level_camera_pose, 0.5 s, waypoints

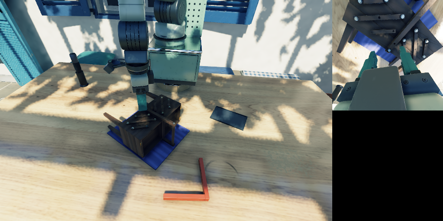R -84 351 446, 0 100 0, 21 0 -98, 56. Camera 502, 1 66 75, 100 -1 0
R479588361500600500521500402056

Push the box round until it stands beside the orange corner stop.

R479590362500600500520500402056
